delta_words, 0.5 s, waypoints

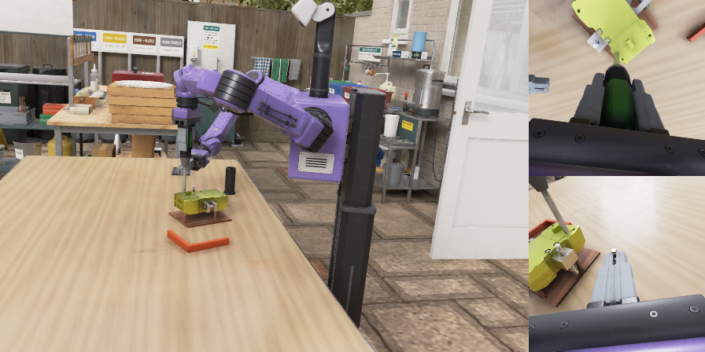R -264 448 1715, -38 29 -88, -92 0 40, 2. L -225 325 1544, 0 100 1, -32 0 -95, 32. Base. Camera 1320, 2 25 97, 100 -7 0

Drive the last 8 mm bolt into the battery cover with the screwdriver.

R left 1 open 2 L left 1 down 4 near 1 tipaway 0 close 6 B500500499
